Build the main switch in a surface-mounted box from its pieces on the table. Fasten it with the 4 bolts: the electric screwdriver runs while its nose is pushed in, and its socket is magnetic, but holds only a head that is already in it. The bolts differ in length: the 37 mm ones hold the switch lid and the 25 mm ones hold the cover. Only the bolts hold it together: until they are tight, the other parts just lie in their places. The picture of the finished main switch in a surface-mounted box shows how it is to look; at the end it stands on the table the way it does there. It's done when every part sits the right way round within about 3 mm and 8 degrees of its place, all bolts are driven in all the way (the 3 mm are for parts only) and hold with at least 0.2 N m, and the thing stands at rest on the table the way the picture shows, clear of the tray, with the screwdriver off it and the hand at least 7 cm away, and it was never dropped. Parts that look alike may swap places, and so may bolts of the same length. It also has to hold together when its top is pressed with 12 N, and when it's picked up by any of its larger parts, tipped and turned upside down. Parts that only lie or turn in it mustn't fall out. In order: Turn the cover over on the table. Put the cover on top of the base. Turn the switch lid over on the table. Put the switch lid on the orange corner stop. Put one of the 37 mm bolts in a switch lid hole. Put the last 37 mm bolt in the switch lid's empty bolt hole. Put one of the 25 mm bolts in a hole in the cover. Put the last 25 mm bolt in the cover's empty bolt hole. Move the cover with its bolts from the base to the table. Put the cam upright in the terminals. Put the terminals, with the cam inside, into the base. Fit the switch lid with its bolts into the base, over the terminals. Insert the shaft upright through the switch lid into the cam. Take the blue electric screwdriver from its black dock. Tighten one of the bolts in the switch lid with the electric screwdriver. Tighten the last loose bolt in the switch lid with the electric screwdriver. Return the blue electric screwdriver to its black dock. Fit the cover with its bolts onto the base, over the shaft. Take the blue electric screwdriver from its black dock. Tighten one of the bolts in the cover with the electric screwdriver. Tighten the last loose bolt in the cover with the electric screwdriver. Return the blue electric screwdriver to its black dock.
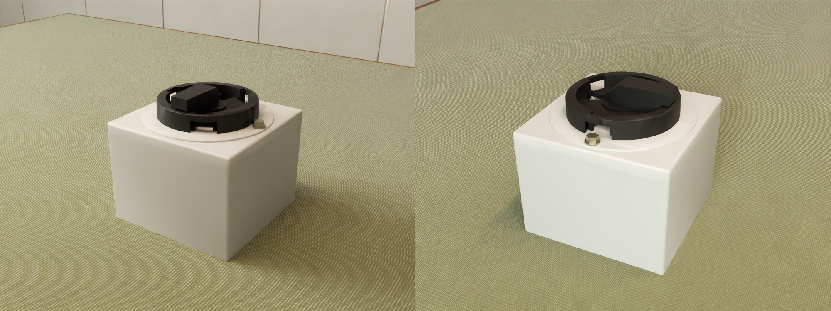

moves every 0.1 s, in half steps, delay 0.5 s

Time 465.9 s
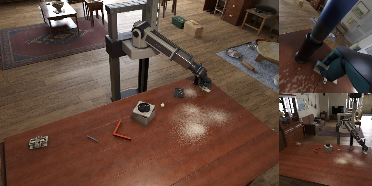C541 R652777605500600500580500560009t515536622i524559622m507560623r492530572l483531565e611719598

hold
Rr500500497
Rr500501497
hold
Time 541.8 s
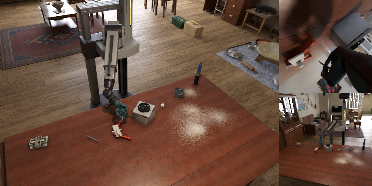C541 R480760484510504401593535510000t518541603i520554603m507533575r492529568l483531560e451733552

hold
hold
hold
hold
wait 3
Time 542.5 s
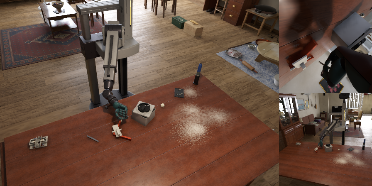C541 R479761483509505401594534510000t518541603i520554603m507533575r492529568l483531560e450733552

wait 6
R500502497
R501506488
R504510478500500503500
R505516466499500504500
R504520461499500504500
R503524468500500503500
R502522480
R501518491
R501514496
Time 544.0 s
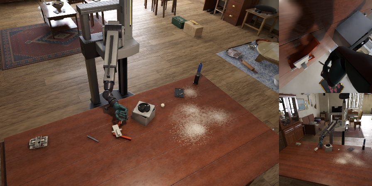C541 R479764478509505401593536510000t518541603i520554603m507533575r492529568l483531560e451735548

hold
R500504500
hold
hold
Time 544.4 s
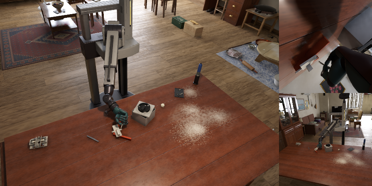C541 R480768475509505401593536510000t518541603i520554603m507533575r492529568l483531560e451739543

hold
hold
hold
hold
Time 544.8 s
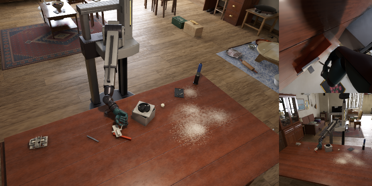C541 R480769475509506401593536510000t518541603i520554603m507533575r492529568l483531560e451740543

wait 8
R501502498500498503500
R501506498
R500506497
R500506497
hold
hold
hold
R503500500
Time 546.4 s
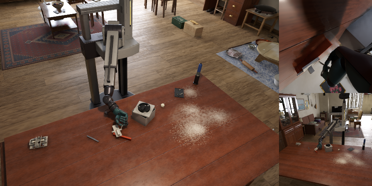C541 R480769475510506401592537511000t518541603i520554603m507533575r492529568l483531560e451740543

hold
R502502501
hold
hold
hold
